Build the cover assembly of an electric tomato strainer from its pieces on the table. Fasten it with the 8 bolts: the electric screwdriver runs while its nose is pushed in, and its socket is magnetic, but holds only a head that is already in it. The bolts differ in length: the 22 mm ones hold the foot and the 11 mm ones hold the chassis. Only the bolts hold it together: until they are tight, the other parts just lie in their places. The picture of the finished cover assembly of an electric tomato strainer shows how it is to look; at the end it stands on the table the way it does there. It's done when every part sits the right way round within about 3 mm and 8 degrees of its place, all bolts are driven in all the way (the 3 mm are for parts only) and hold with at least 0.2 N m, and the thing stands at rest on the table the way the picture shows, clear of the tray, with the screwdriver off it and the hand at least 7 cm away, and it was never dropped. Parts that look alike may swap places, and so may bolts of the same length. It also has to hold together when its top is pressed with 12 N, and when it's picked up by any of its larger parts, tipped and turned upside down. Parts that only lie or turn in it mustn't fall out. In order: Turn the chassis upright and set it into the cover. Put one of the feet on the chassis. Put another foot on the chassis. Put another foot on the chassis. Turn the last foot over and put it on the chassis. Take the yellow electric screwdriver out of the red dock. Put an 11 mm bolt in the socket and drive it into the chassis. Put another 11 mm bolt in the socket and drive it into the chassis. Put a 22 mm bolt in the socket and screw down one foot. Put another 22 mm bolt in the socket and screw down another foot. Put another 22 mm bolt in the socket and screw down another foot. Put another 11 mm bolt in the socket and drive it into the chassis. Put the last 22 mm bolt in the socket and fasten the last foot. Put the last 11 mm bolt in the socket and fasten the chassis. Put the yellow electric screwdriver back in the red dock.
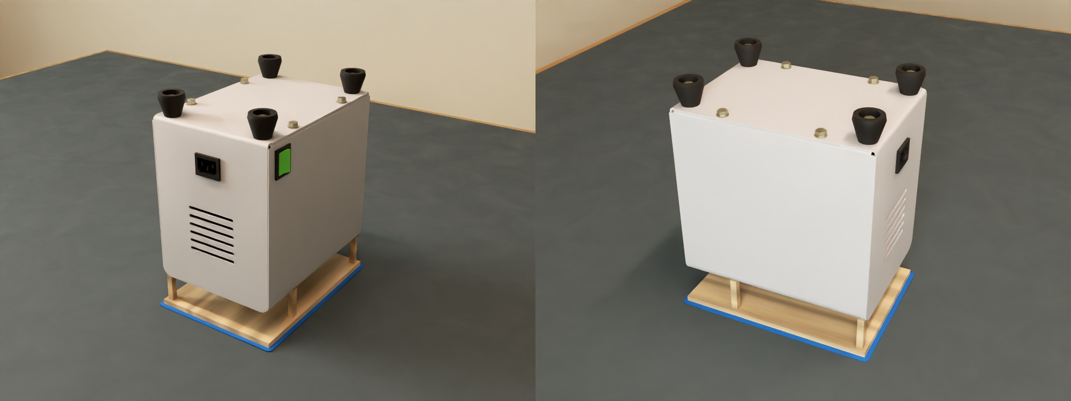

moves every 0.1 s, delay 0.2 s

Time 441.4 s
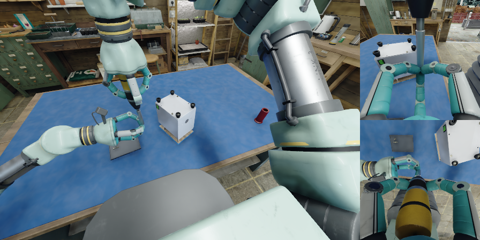C547 R471560319497600504600503494030t500469634i521509633m487509631e542508324 L469592321590519540544451425003t500511633i508496633m493497632e371590245 E481547

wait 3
L502499499
hold
R501496499
R502494499
R502490499 L501499499
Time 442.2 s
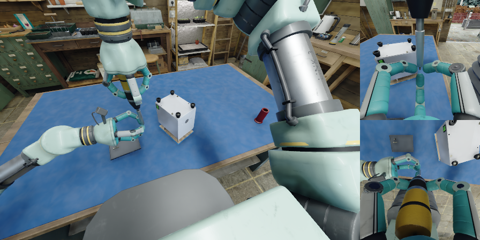C547 R471560319497600504600503494030t500469634i521509633m487509631e542508324 L469592321590519540544451425014t500515633i513493633m487493632e371590244 E481547

R504484501500501501500 L500499499
R508478505500503501500 L498500498
R519476516500512500500 L493502495
R530478528500521500500 L487504492499500500500
R538484537500532500500 L478507491495499500500e492497481
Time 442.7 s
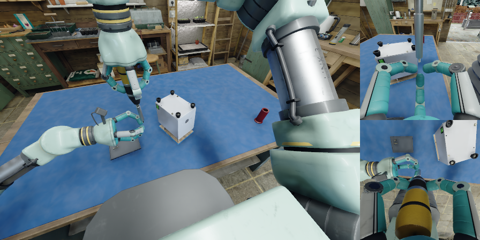C547 R472555321497600504600503492030t500469634i521509633m487509631e543506323 L469592321590519540544451425014t500515633i513493633m487493632e371590244 E481547

R541492540500538500500 L473508492489497499500
R540497540500542500500 L470510496478494498500
R538501538500543500500 L472511499468491497500
R536504536500544500500 L475512501462488497500
R536508536500544499500 L479511503460486497500
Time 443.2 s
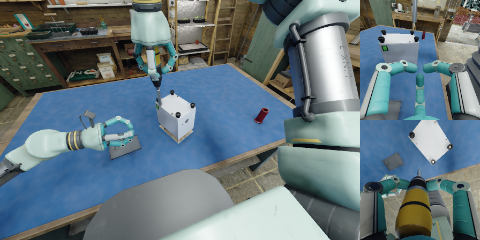C547 R485551335499600504587503451030t500469634i521509633m487509631e554504322 L459596318589522540545442432014t500515633i513493633m487493632e367588236 E481547

R537511537500544499500 L482511503460485498500
R538513539501543499500m514490488 L484510503461483497500
R539517538501540500500e520520509 L485510504462482498500
R537520536501534500500 L486510504463480498500
R530523528501523500500 L487510504463479498500
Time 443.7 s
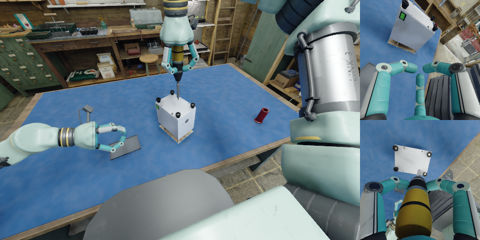C547 R502555353502600504534503406030t500469634i521509633m487509631e564509324 L449602319582543539550414490014t500515633i513493633m487493632e364578236 E481547

R521522520501513500500 L487510504464477498500
R512517510 L487510504465475498500
R506511504 L487510503466474498500
L488509504466473499500e503482515
L489509504467472499500
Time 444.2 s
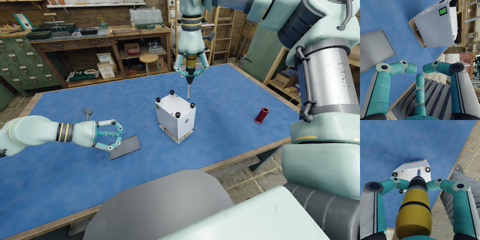C547 R512565363503600504508504400030t500469634i521509633m487509631e571516327 L442608321571560536540423550014t500515633i513493633m487493632e364570239 E481547

R501498499 L489509505469471500500
L489510504470469500500
L489511504471468500500
L489511504472467501500
L489512505474466501500
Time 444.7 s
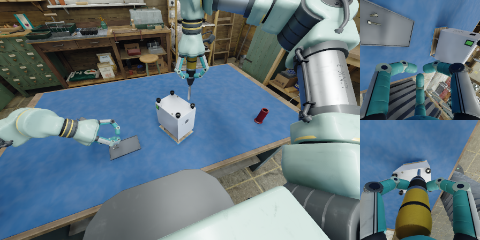C547 R512566363503600504508504400030t500469634i521509633m487509631e572518328 L437614323558575531509456589014t500515633i513493633m487493632e365564245 E481547

L489512505475465502500e508490519
L489513505476464502500
L489514505477464502500
L489515505479463503500
L488516505480462504500
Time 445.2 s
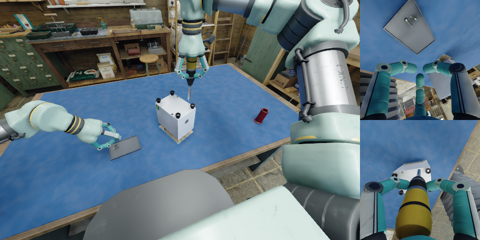C547 R512567363503600504508504400030t500469634i521509633m487509631e572518328 L432620325542587526462491592014t500515633i513493633m487493632e367560251 E481547

Ri480486482 L488516506482462504500
L487518507483461505500e513498522
Re495502501 L487521508485461505500
L487523508487464505500e514504521
Re495504500 L489526506491472504500
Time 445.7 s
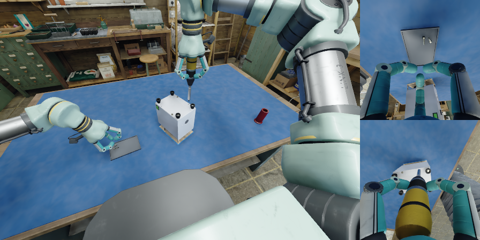C547 R512567363503600504508504400030t500469634i521509633m487509631e572518328 L426628328525595519419510558014t500515633i513493633m487493632e371560259 E481547

L491523505495482503500e509509512
Re495503500 L494521501497491502500
R500497498 L497511501
L499506499
L500501499
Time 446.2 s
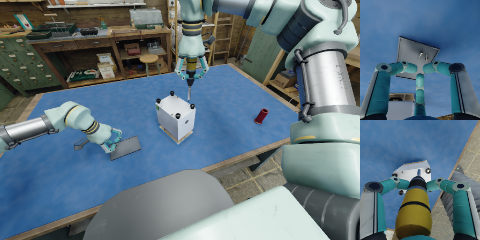C547 R512567363502600504508504400030t500469634i521509633m486509631e572518328 L421638330515598514404511528014t500515633i513493633m487493632e375563264 E481547

hold
hold
hold
hold
hold
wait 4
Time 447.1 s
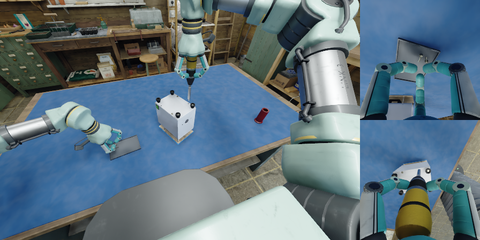C547 R512566363503600504508504400030t500469634i521509633m486509631e572518328 L421638330515598514404511527014t500515633i513493633m487493632e375563264 E481547

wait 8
R500498498
R500499498501501499500
R500500497
R499502496501500499500
R499503496501500499500
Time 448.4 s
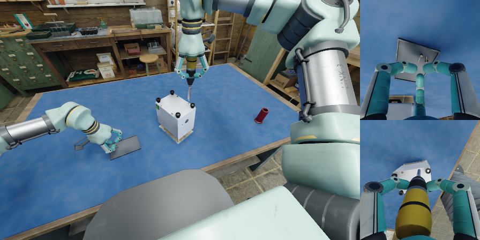C547 R512566363503600504507504400030t500469634i521509633m486509631e572518328 L421638330515598514404511527014t500515633i513493633m487493632e375563264 E481547

R498504496
R499505497
R500505498
R501505498m513490489
R501505499
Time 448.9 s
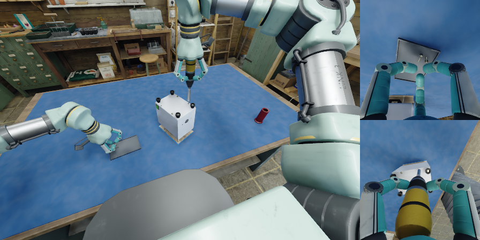C547 R511569362504600505507505400030t500469634i521509633m486509631e572519328 L421638330515598514404511527014t500515633i513493633m487493632e375563265 E481547

R501498498
R500497499
R500497499
hold
hold
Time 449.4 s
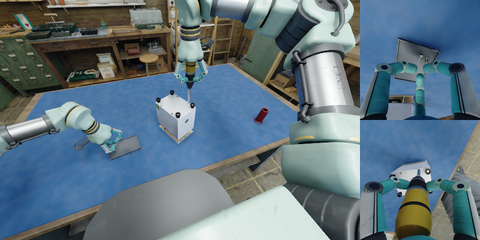C547 R512570362504600505507505400030t500469634i521509633m486509631e572519329 L421638330515598514404511527014t500515633i513493633m487493632e375563265 E481547

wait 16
R501497498
R501496498
hold
R500497498
R500499498
R500501498
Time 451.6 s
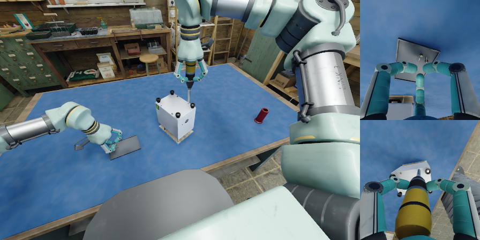C547 R512569362504600505507505400030t500469634i520509633m486509631e572519328 L421638330515598514404511527014t500515633i513493633m487493632e375563264 E481547

R500503498
R500504499
R501504499
R501503498
R500498498
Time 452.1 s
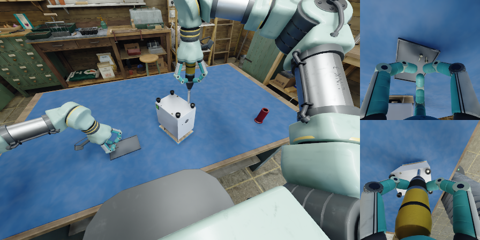C547 R511571362504600505507505400030t500469634i520509633m486509631e572520329 L421638330515598514404511527014t500515633i513493633m487493632e375563264 E481547

hold
R500498499
R501497499
Rt500517491
hold
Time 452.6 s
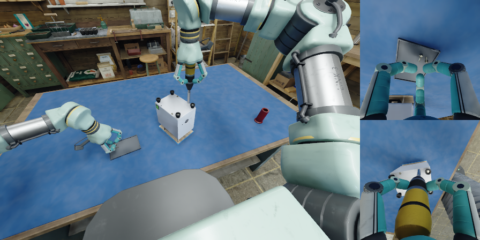C547 R511571362504600505507505400030t500469634i521509633m486509631e572520329 L421638330515598514404511527014t500515633i513493633m487493632e375563265 E481547

Ri481485482
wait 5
Ri481485483
R500499499
R500500499
R501502498m513491490
R501505498
R501507499
R500508499
R501509499
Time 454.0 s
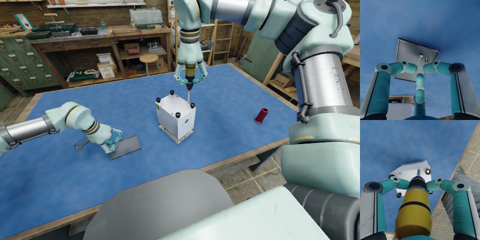C547 R512571362504600506507505400030t500469634i521509633m486509631e573521329 L421638330515598514404511527014t500515633i513493633m487493632e375563265 E481547

R501510499
R501513499
R501515500
R501515500t500518490i478491486m513491489
R502515501m513491490
